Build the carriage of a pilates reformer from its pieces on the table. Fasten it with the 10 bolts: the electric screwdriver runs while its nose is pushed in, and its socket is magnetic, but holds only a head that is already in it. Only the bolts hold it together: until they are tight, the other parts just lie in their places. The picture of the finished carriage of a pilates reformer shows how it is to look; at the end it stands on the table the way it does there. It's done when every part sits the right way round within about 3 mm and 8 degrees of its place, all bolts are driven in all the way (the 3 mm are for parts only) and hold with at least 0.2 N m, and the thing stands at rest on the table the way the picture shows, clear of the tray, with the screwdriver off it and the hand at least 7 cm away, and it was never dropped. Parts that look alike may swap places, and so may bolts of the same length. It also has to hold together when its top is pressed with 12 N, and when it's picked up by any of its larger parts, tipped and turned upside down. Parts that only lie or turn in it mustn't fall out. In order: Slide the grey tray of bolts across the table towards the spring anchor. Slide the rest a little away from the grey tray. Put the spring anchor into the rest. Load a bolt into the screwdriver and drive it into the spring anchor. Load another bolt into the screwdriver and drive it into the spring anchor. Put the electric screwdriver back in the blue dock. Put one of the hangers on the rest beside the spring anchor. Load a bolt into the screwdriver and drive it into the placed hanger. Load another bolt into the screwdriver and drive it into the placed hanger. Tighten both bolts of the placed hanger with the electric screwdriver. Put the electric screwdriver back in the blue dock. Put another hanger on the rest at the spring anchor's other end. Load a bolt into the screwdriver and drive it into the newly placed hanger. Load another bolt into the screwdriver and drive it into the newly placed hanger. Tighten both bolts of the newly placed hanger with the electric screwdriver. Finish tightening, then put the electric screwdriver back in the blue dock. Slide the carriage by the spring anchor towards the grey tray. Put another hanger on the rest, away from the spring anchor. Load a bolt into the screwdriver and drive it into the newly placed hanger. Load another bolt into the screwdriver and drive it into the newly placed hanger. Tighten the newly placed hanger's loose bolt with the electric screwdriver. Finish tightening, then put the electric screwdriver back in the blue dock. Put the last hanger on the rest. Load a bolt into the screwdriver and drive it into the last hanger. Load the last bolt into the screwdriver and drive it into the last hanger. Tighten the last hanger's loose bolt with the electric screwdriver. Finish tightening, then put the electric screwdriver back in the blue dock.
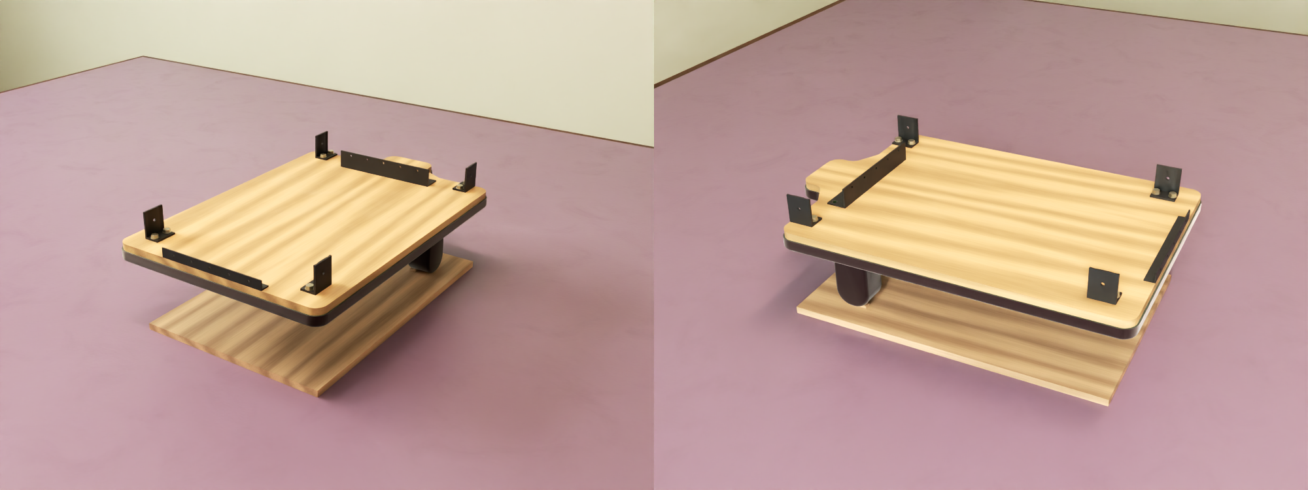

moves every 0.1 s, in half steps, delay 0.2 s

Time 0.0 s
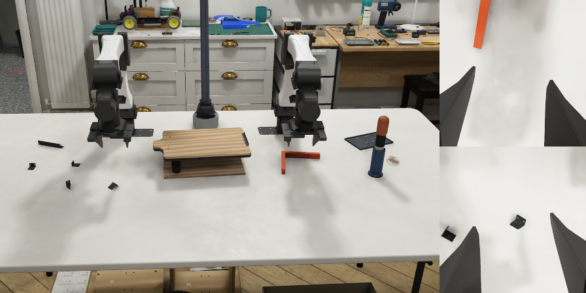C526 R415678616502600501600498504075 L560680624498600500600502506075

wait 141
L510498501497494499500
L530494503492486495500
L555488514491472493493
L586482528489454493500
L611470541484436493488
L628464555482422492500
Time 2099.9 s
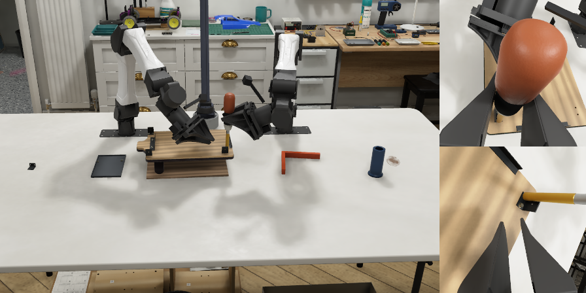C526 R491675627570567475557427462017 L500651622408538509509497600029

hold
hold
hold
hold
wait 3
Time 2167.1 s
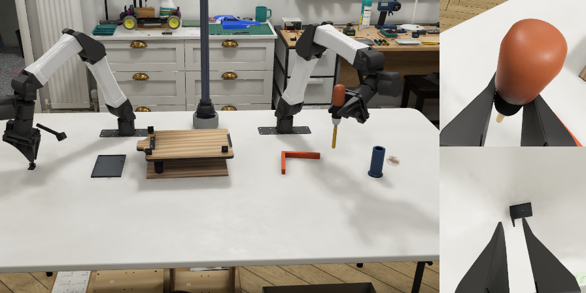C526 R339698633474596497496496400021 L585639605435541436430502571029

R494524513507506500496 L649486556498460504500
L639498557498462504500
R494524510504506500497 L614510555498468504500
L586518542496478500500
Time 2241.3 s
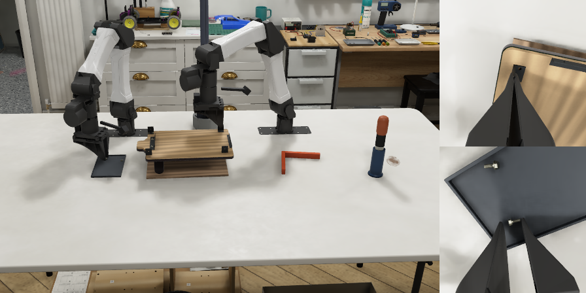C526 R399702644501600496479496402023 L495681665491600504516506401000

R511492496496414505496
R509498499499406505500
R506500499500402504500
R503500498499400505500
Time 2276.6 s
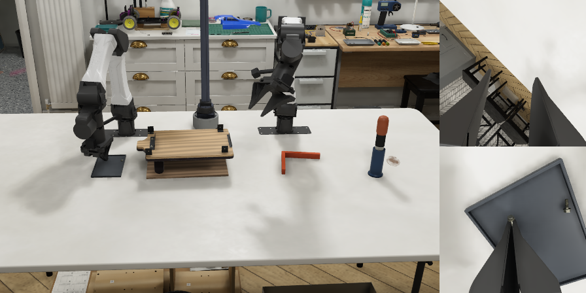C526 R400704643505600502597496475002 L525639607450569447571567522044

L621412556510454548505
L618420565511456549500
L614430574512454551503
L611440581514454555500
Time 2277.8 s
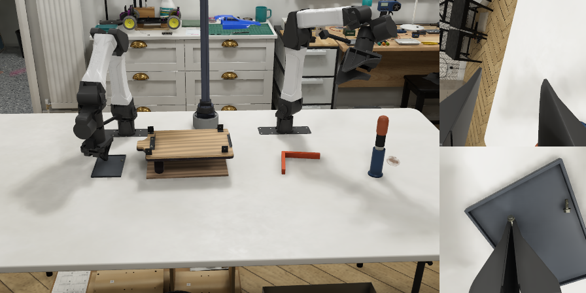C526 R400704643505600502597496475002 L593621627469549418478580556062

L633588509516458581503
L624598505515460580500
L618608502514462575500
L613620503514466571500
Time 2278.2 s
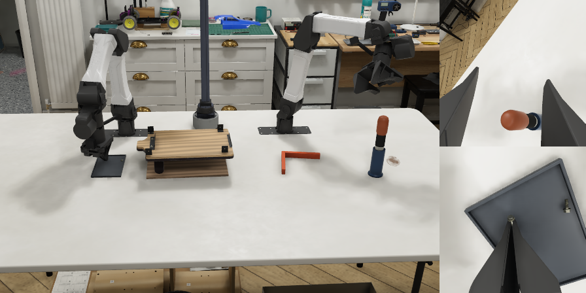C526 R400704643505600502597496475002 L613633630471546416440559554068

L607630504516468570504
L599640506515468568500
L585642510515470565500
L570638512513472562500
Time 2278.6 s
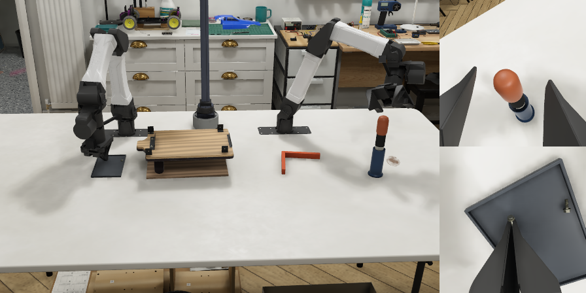C526 R400704643505600502597496475002 L629650631470544416417532546072

L556620511511476554500
L541594510508480542500
L527566507504484530500
L518540503
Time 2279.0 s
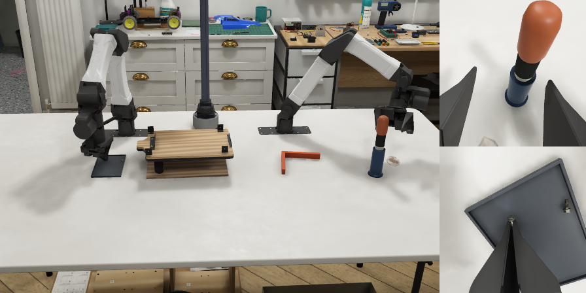C526 R400704643505600502597496475002 L637668633468543416407505537072

hold
hold
hold
hold
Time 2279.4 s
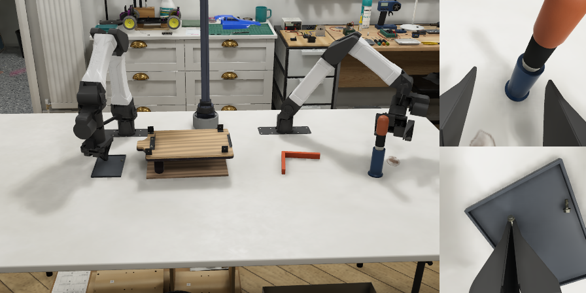C526 R400704643505600502597496475002 L638671634469543415406501534072

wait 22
L502516499498500508500
L493508492496504505500
L485502483495508503500
L475500473494512501500
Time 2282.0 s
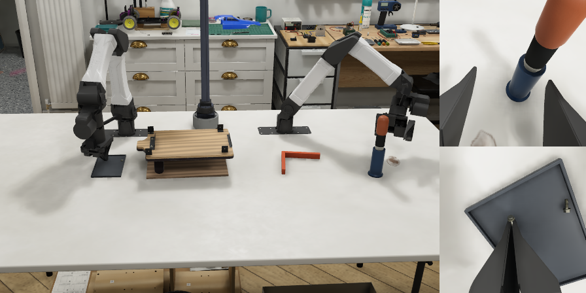C526 R400704643505600503597496475002 L639671633469543415406501534072

L467500464494516501500
L457500456494520501500
L454500453494520501490
L455500455495520503500
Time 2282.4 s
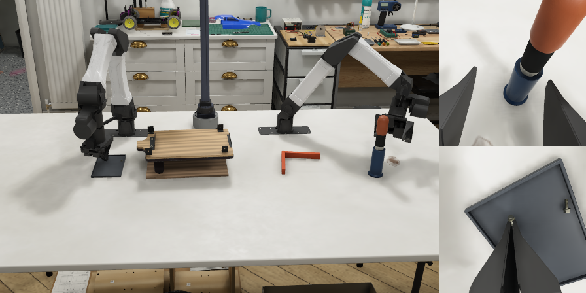C526 R400704643505600503597496475002 L635671631466542416408501538072

L458500460495516503489
L463500466495514503500
L469498472497512502497
L475496482497508499500
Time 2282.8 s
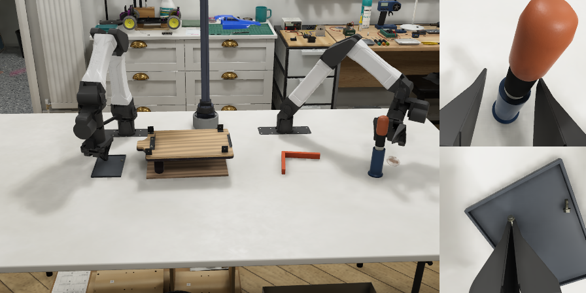C526 R400704643505600503597496475002 L628671625458542419412502547053

L479494489499506498500
hold
hold
L492494498499504498460
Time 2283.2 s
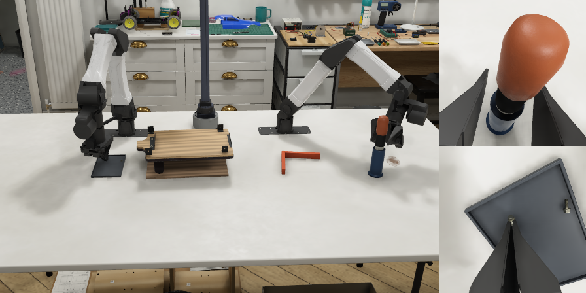C526 R400704643505600503597496475002 L625671622456542421413502550050

L492494498499502498460
L493494500499502498471
hold
hold
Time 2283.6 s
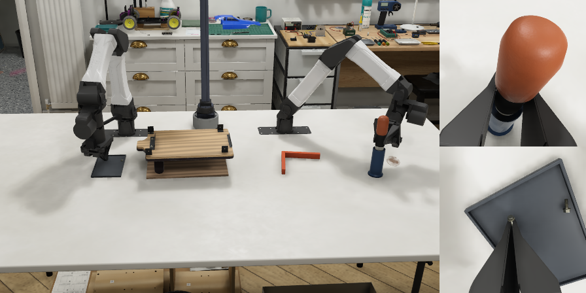C526 R400704643505600503597496475002 L625671622455542421413502550029

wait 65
R508504509505500497500 L492482498497502499500
R509482495495500499500 L494448494488500500500
R514460480483502499500 L495414491484498500500
R527438470473506493500 L495392491482496501500
R547418461462510487500 L493370492482494501500
R577400457460516475500 L493346492481494500500
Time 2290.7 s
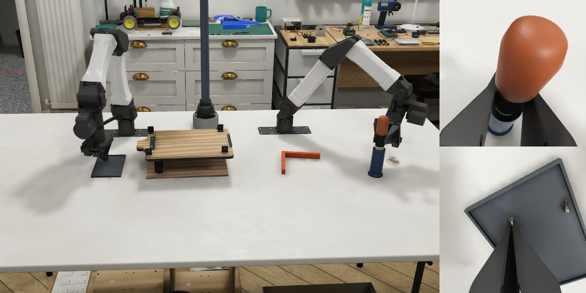C526 R400703643505600501597496475002 L625671622455541421414502550029

R606390458461520462500 L492334495483492499500
R627384464468522449500 L492336495486490497500
R642378474473524439500 L486344497490490499500
R652376489483524431500 L474354492490494499500
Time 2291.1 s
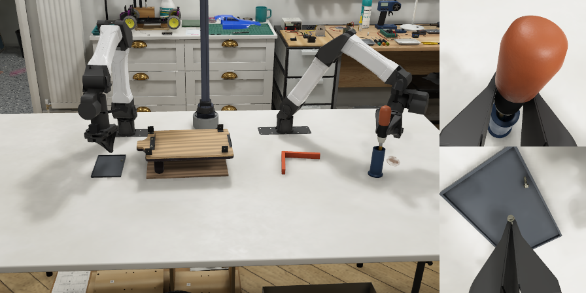C526 R408692638512598483595484473002 L625660621458541419412503548029

R658374504493522425500 L455364483490502499500
R664372517504520421500 L422370467485514502500
R662374527518516417500 L387378458482524501500
R659384533534514417500 L355396456479534501500
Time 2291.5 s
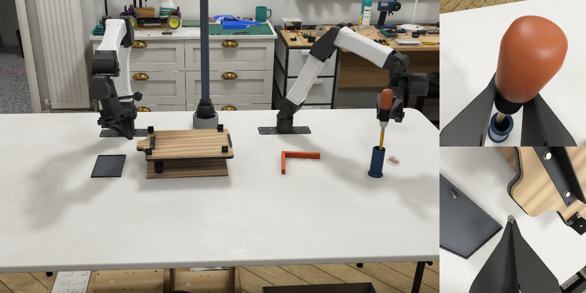C526 R427677635535589471584457468002 L623647620460541418411504545029

R652392537552512418500 L336408458478540499500
R643400541565510422500 L329412467477542497500
R633408540577508426500 L327418475478542499500
R620422538588506434500 L329420485479542501500
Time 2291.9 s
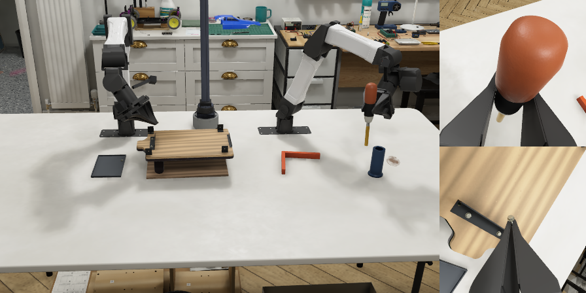C526 R451663640565573481561434457002 L602639611446540426421508561029

R608430533595504441500 L330422496479542503500
R598436528599502451500 L333420508479544503500
R586442519598502458500 L333420520479544503500
R573450513593500465500 L333422532477544504500
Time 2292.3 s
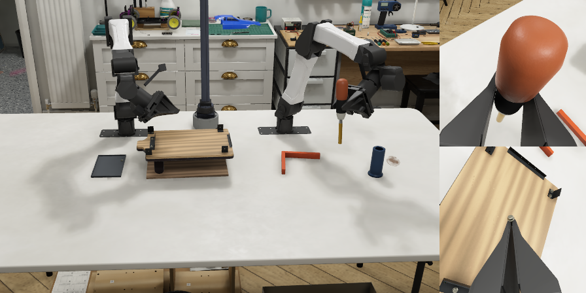C526 R466656645582556506544442432002 L579635607433539437436512576029

R561458508585500471500 L332420542477546504500
R547464505570500477500 L332418551475546505500
R536468502555500483500 L334420557475546505500
R525472499540500488500 L337424566476546507500
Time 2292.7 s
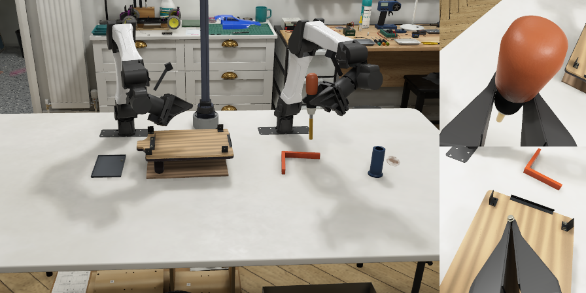C526 R474653647588541523539463416002 L558631608422538450451515586029

R517478497527500491500 L343426577477546509500
L348428588478546511500
L355428597478546511500
L362428605478546513500
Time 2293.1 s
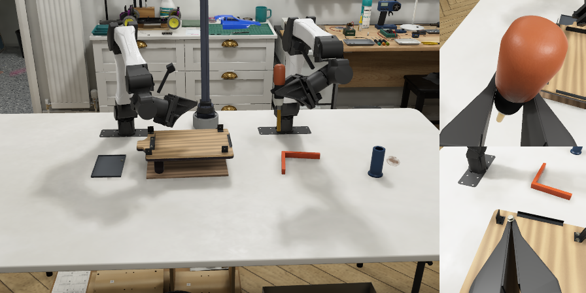C526 R477651648590533529538476410002 L534626614413537466472520594029

L368428611478548513500
R509492495 L377428617479548515500
L386428621479548515500
L393426629480548517500
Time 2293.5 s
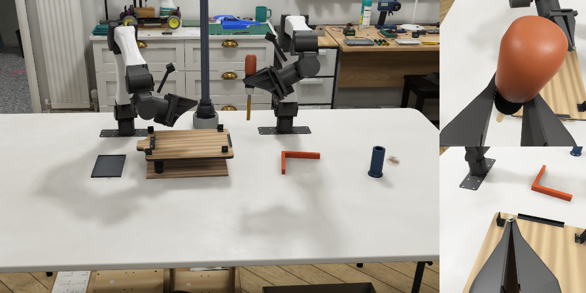C526 R477650648590532529537478410002 L513621627408536485494525597029

L401424638480550517500
L411424648479550519500
L425424652481548518500
L442426646482546520500
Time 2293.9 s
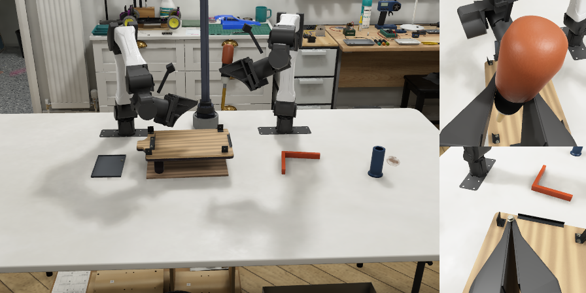C526 R477650648590532529537478410002 L496617642406534505515529594029

L459432631484540521500
L475440608488532519500
L488448582491524517500
L497454562493518516500
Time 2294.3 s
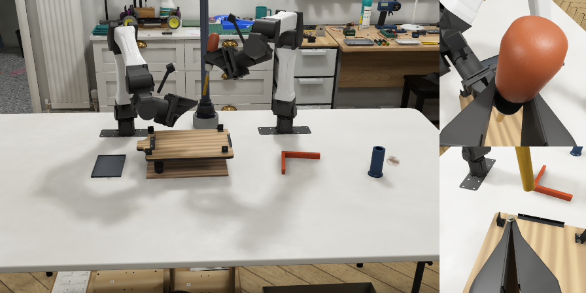C526 R477650648590532529537478410002 L484612661408532523534536587029

L503458547
L506460541495512515500
hold
hold
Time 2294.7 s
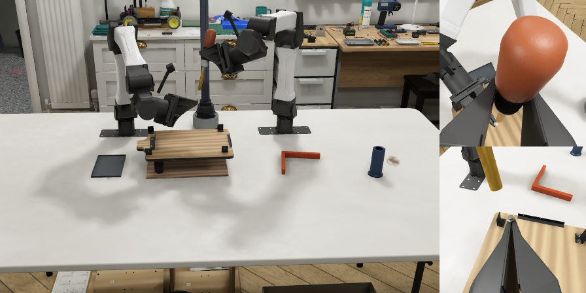C526 R477650648590532529537478410002 L482611664409532526538536585029

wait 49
R505494497 L508466525
R503496498502500499500 L504478511494506510500
R500498500499500498500 L500486500493504509500
L498488497491502508500
L497490495490502506500
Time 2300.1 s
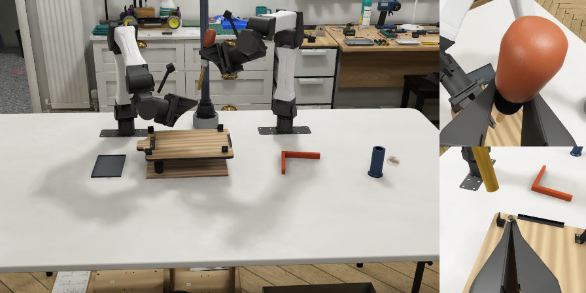C526 R477650648590532529537478410002 L482612665409532527538537585029

L496492493487500505500
L494494490
L492498486489500504500
L491502485493502504500
L489506481498502504500
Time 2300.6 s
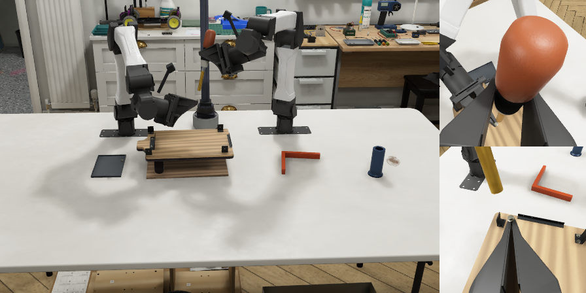C526 R477650648590532529537478410002 L482612664409534525538538584029

L488510479
L489508481498502504500
L491504485
L491500489497504507500
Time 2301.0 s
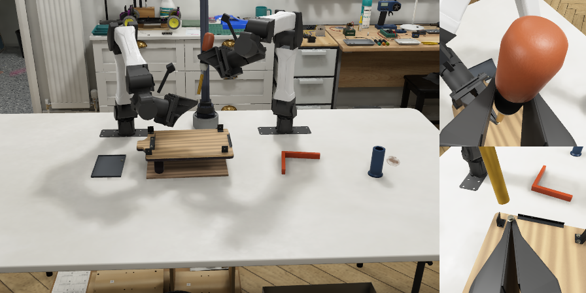C526 R477650648590532529537478410002 L481615662410535525538536585029

L491498489497504507500
hold
hold
hold
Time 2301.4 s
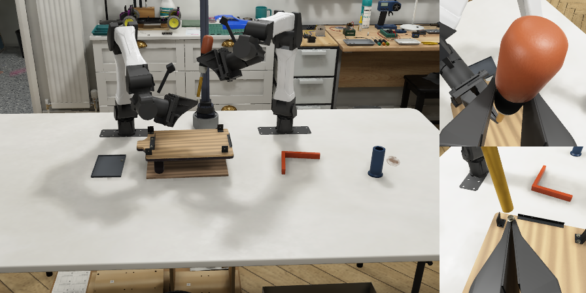C526 R477650648590532529537478410002 L480617660410535526538534586029

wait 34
L496486498498504508500
R500496500499500498500 L495490496501504509500
R500480504499498491500 L494504490502502503500
R503460510500496484500 L490524480502498496500
R502438515501494474500 L489546469502494487500
R503418521503492466500 L485568460500492481500
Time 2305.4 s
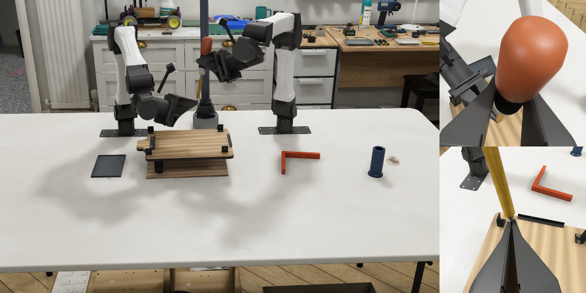C526 R477650648590532529537478410002 L480618660410536526538533586029

R501398525503490459500 L485590451500488472500
R500382531505488450500 L486610441499486468500
R499370533505488446500 L488618437499484463500
R498362536506486443500 L490622436498484462500
